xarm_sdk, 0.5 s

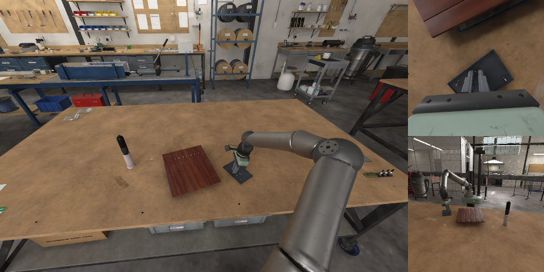R 580 -83 787, 0 21 -98, 100 -4 0, 10. Base. Camera 19 142 1456, 80 -7 -60, -9 -100 0
arm.set_servo_cartesian([580.3, -83.3, 787.1, -179.7, -12.0, 87.4])
arm.set_gripper_position(80)
base.move(0.0, 0.0, 0.0)

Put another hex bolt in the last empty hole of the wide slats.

arm.set_servo_cartesian([581.4, -83.6, 780.5, -179.8, -11.9, 87.5])
